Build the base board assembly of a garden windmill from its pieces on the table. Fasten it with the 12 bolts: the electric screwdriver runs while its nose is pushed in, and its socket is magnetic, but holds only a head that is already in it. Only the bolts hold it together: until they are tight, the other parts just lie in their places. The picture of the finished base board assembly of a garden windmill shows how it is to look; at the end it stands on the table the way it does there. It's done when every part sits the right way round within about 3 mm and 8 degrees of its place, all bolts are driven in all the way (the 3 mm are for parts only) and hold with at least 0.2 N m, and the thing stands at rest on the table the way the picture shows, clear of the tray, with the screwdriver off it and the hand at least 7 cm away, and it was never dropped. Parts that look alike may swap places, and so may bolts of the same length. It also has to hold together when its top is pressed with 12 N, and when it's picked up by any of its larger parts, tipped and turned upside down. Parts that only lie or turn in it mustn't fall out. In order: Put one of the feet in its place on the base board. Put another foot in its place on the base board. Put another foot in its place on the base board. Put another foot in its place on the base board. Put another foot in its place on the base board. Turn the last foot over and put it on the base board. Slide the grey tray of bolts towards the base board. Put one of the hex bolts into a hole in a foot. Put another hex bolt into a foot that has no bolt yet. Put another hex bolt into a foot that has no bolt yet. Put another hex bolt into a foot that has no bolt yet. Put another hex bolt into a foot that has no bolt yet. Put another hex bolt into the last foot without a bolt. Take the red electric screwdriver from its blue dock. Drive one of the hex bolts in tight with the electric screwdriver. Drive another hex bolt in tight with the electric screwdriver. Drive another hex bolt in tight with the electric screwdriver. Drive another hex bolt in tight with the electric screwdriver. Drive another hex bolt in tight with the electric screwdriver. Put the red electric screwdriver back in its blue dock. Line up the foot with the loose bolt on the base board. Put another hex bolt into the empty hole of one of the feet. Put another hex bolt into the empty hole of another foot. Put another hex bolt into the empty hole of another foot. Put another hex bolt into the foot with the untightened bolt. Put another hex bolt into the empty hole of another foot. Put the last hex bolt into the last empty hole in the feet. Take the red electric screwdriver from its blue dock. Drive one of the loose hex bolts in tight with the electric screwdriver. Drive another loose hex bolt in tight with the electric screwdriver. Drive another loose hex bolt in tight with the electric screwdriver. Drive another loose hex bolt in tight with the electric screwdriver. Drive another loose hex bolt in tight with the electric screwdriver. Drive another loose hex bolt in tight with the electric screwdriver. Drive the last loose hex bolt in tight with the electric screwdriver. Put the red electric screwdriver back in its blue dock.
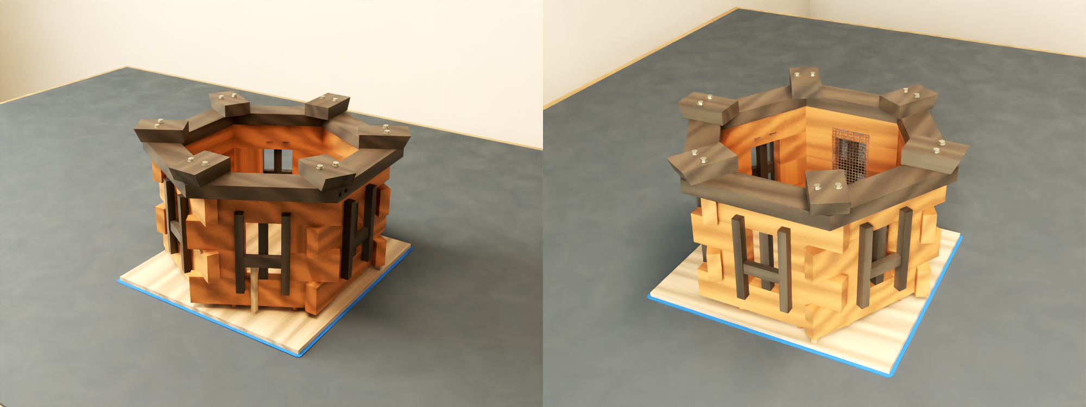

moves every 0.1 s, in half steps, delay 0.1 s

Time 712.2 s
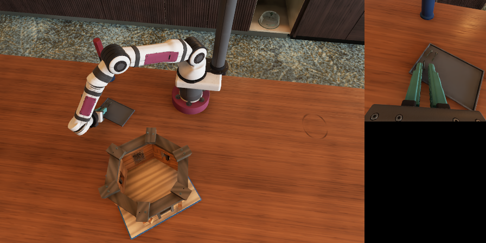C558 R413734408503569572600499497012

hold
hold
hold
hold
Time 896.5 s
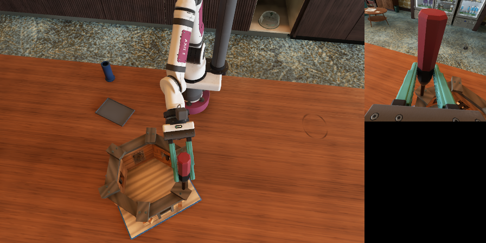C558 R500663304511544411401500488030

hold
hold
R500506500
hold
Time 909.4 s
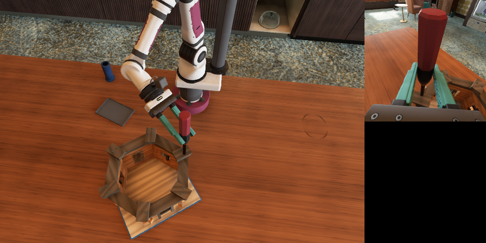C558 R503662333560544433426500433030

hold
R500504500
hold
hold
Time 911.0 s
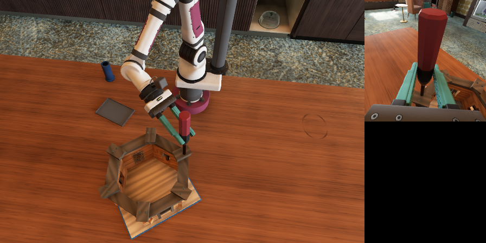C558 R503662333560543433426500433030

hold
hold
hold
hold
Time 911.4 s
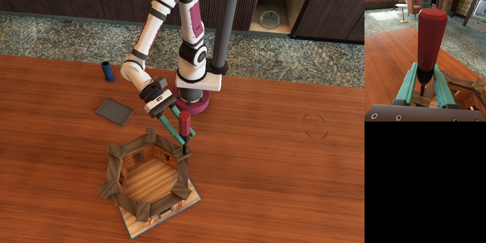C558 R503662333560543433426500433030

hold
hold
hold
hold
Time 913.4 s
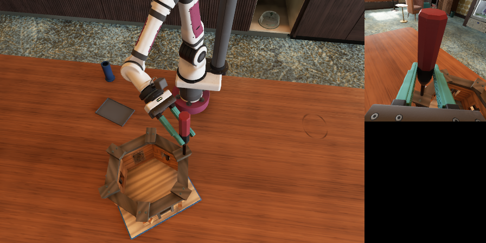C558 R503662333560543433426500433030

hold
hold
R500506500
hold
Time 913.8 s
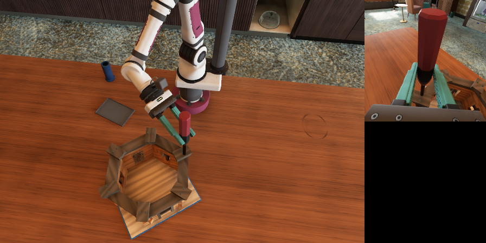C558 R503663333560543433426500433030

hold
hold
hold
hold
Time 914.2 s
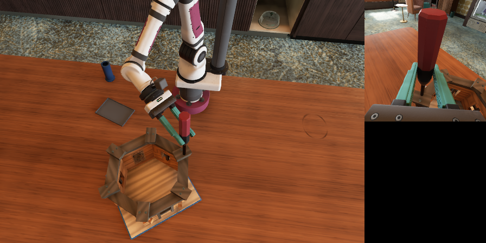C558 R503663333560543433426500433030

R500506500
hold
hold
hold
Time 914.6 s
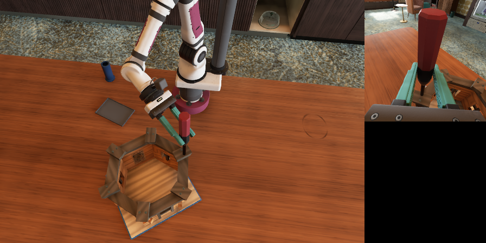C558 R503663333560543433426500433030

hold
R500506500
hold
hold
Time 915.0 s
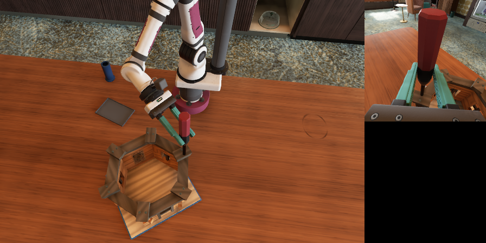C558 R503663333560543433426500433030

hold
hold
R500506500
hold
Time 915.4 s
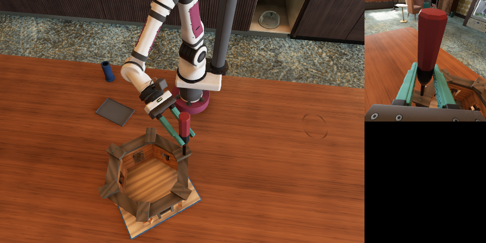C558 R503663333560543433426500433030

hold
R501506501
hold
hold
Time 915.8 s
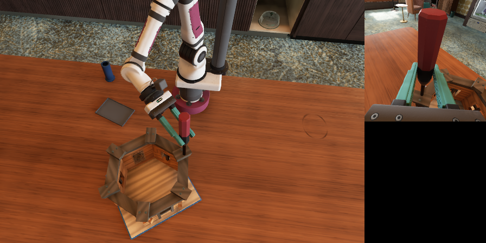C558 R503663333560543433426500433030

hold
R500506500
hold
hold
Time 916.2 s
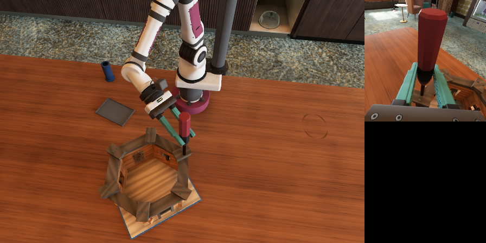C558 R503663333560543433426500433030

hold
hold
R500506500
hold
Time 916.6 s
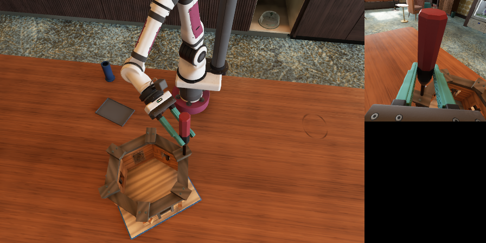C558 R503664333561543434426500432030

hold
hold
hold
hold
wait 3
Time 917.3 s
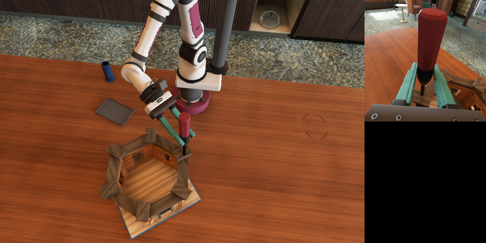C558 R503664333560543433426500433030

hold
hold
hold
hold
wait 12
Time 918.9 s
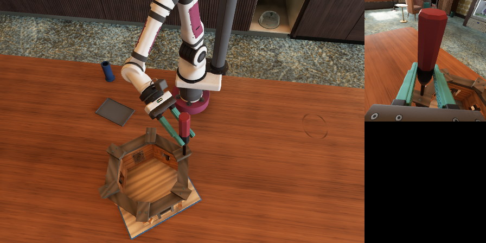C558 R503664333560543433426500433030

hold
hold
hold
hold
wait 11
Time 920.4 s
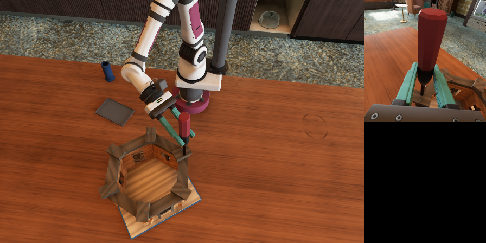C558 R503664333560543433426500433030

hold
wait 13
R500504500
R500496500
R500488500
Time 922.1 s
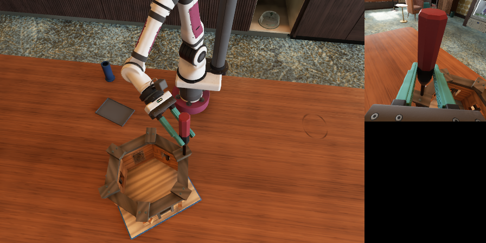C558 R503663333560543433426500433030

R501482501
R499474501
R484470509
R465470521
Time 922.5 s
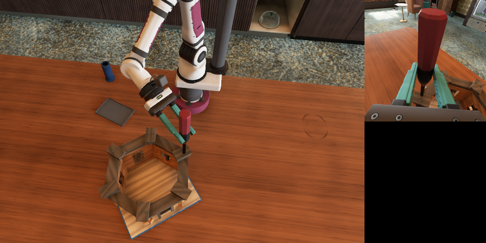C558 R502659333560544433426500433030

R440476535
R419484545
R411490550
R415496549
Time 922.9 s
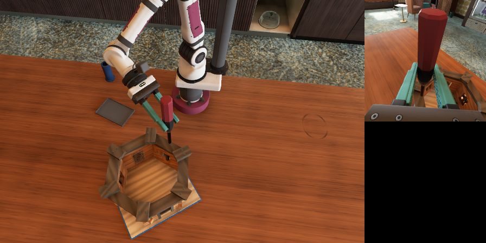C558 R489655341560544433426500433029

R427502541
R443510532
R460514522
R477516513
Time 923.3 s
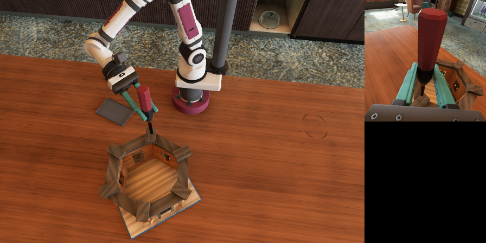C558 R475656350560544433426500433030

R490514506
R497510503
hold
hold
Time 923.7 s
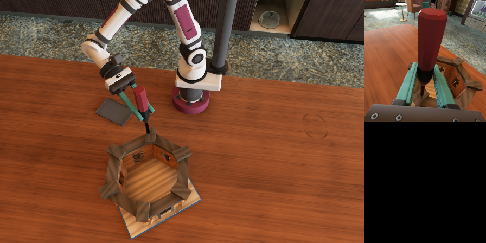C558 R473659351560544433426500433030

R500500500
hold
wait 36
R497500503
R496502504
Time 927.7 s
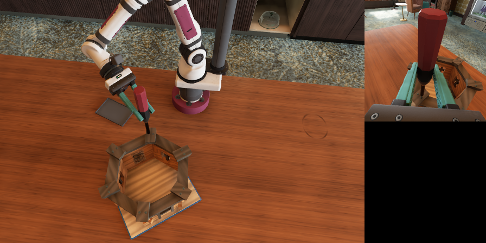C558 R473659351560544433426500433030

R494502505
R496502504
R498502504
R500502503
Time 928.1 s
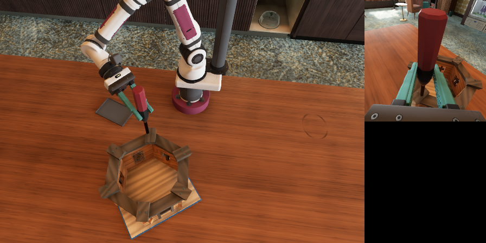C558 R472660352560544433426500433030

R499504501
R500508500
R500508500
R500508500
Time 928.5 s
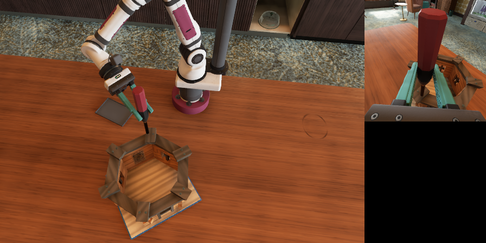C558 R472661352560544433426500433030

R500508500
R500508500
hold
hold
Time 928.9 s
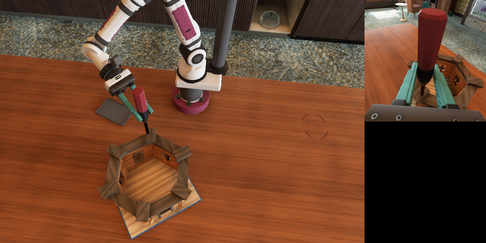C558 R472661352560543433426500433030

R500506500
hold
hold
hold
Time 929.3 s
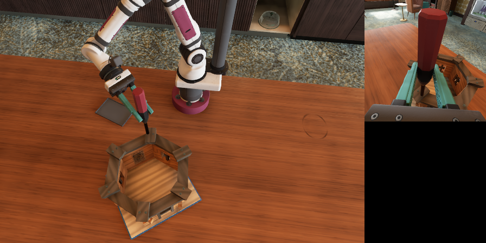C558 R472662352560543433426500433030

hold
R500504500
hold
hold
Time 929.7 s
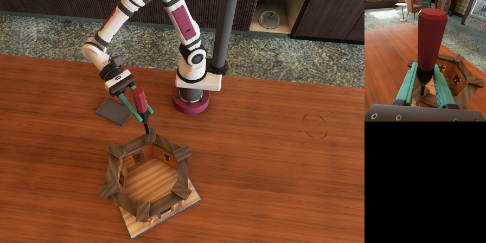C558 R472662352560543433426500433030

hold
hold
hold
hold
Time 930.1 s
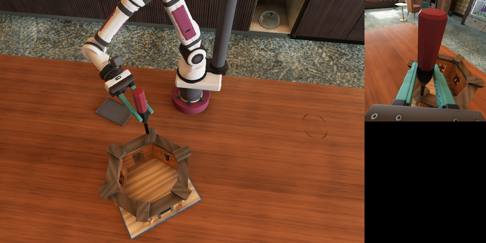C558 R472662352560543433426500433030

hold
hold
hold
hold
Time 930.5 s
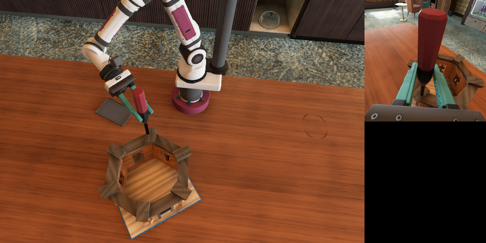C558 R472662352560543433426500433030

hold
hold
hold
hold
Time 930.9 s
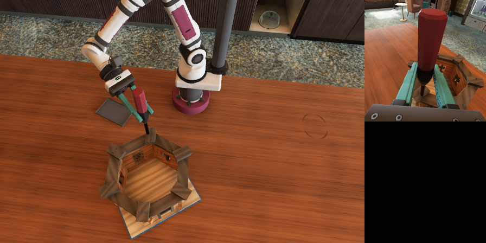C558 R472662352560543433426500433030

hold
hold
hold
hold
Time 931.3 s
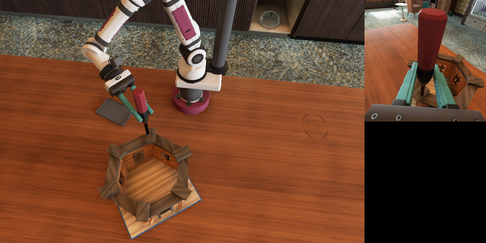C558 R472662352560543433426500433030

hold
hold
R500504500
R500506500
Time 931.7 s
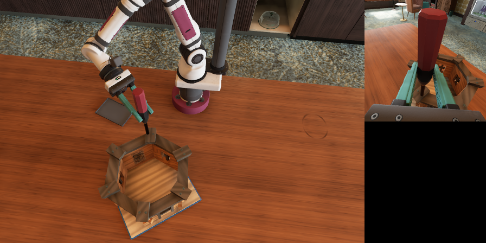C558 R472662352560543433426500433030

hold
R500506500
hold
hold
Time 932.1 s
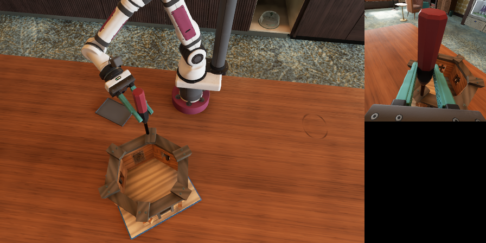C558 R472662352560543433426500433030

hold
hold
hold
R500506500
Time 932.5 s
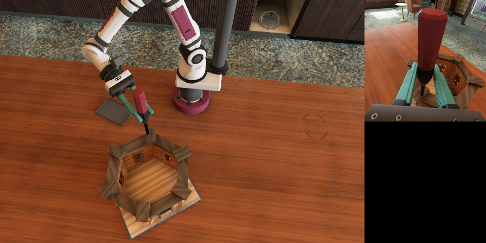C558 R472662352560543433426500433030

hold
hold
hold
hold
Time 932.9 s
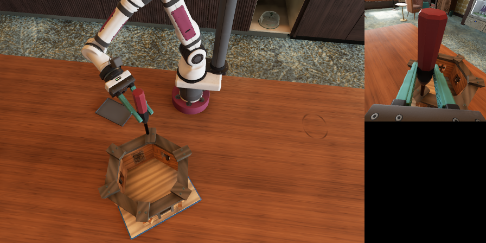C558 R472663352560543433426500433030

hold
R500506500
hold
hold
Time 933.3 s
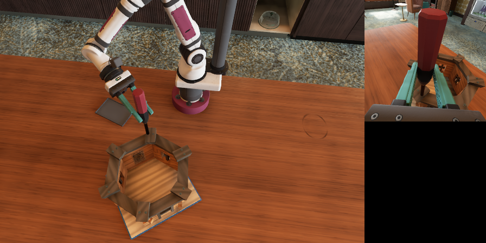C558 R472663352560543433426500433030

hold
hold
hold
hold
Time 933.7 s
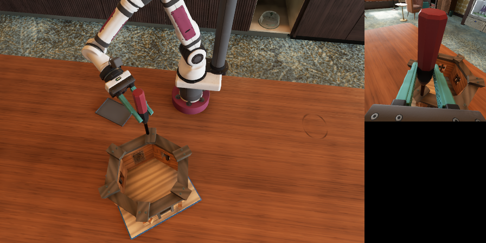C558 R472663352560543433426500433030

R501506501
hold
hold
hold
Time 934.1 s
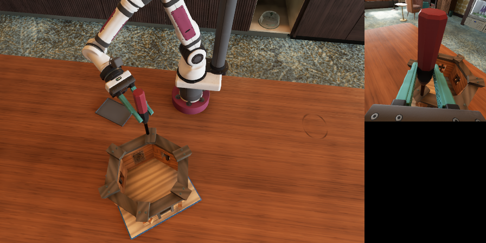C558 R472663352560543433426500433030

R500506500
hold
hold
hold
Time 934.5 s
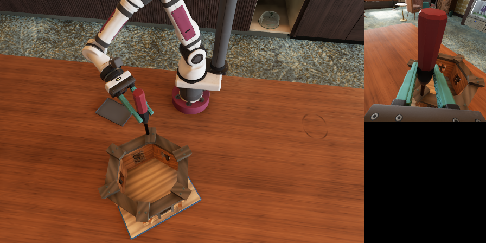C558 R472663352560543433426500433030

hold
R500506500
hold
hold
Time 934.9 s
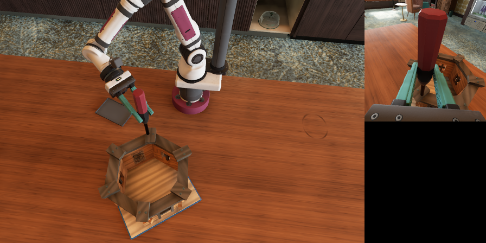C558 R472663352560543433426500433030

hold
hold
R500506500
hold
